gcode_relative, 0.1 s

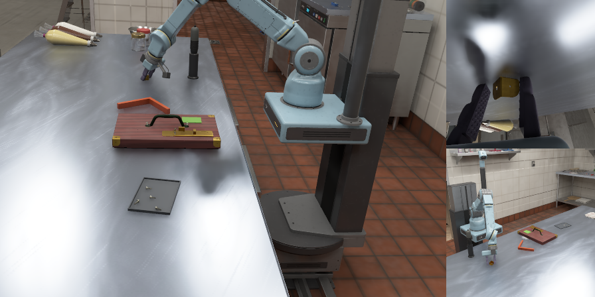R 663 -237 15, 39 -23 -89, 51 86 0, 39. Base. Camera 581 1622 586, -13 -89 -43, -99 11 7

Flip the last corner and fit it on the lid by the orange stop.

G91 G1 X0.0 Y0.0 Z0.0 A0.0 B0.0 C0.0 S26.0
